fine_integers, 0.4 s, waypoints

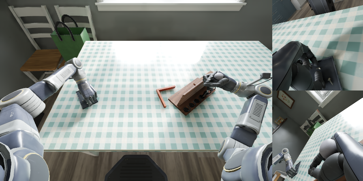R 479 -332 184, -15 99 -6, 99 15 2, 0, tips 16 21 124, 21 27 114, 7 42 75, -10 38 74, -22 37 73. L 454 288 -1, -20 5 -98, 73 67 -12, 6, tips 17 -31 105, 18 -60 107, 7 -44 74, -10 -40 66, -21 -39 60. Base. Head 0 53. Camera 108 0 596, 60 0 -80, 0 -100 0
47930,-33165,18405,-11249,-13377,-10848,0,1558,2144,12393,2112,2682,11369,659,4153,7520,-968,3781,7405,-2196,3671,7279,45413,28759,-73,-11960,-26778,567,558,1722,-3129,10460,1816,-5988,10735,668,-4387,7382,-959,-4022,6589,-2134,-3917,5973,0,0,0,2,9252

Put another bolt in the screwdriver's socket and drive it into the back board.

48359,-32835,18326,-11251,-13343,-10835,0,2520,4853,11591,2401,1254,10046,684,4196,7157,-994,4006,6635,-2112,3930,5963,45397,28717,-113,-11958,-26773,572,602,1719,-3098,10480,1797,-5950,10716,665,-4388,7393,-961,-4030,6550,-2110,-3928,5936,1,1,-2,-6,9250
